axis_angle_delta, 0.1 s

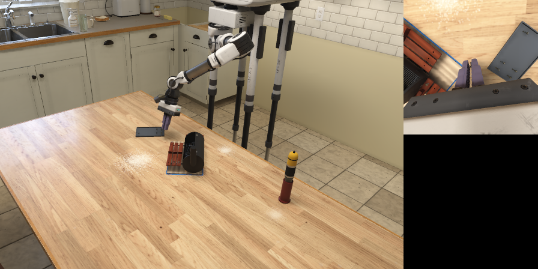R 697 106 83, 33 5 -94, 16 -99 0, 6. Base. Camera 1571 1298 891, -60 -63 -50, -74 67 4

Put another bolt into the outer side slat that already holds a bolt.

position: 0.2 3.0 0.1; rotation: -0.02 0.58 -0.81 9.8; gripper: 0.4
